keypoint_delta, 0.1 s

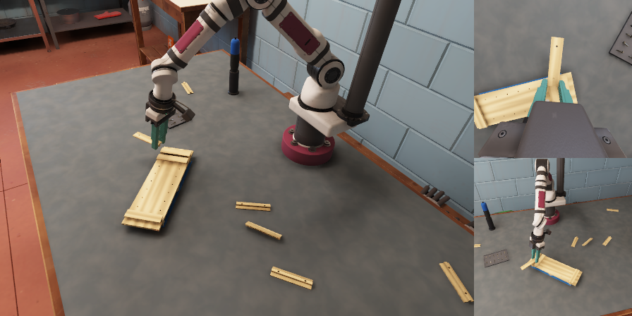R -207 600 751, -20 97 11, 49 0 87, 22. Camera 685, 3 66 75, 100 -4 0

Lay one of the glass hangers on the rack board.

R549503474507500493489500488
